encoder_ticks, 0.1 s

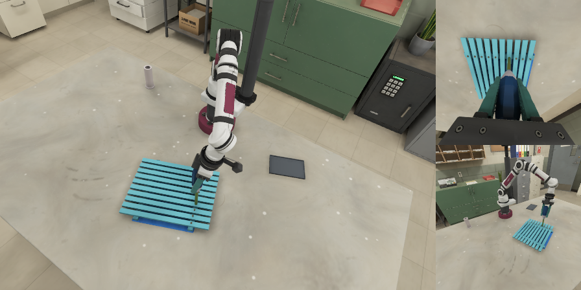R joints -31 36 87 -37 72 90, 409 173 153, 9 -24 -97, 94 34 0, 34. Camera 809 435 902, -59 -30 -75, -54 84 9
1698,2457,3038,1629,2864,3066,34

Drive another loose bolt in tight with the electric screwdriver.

1699,2458,3040,1633,2860,3067,0
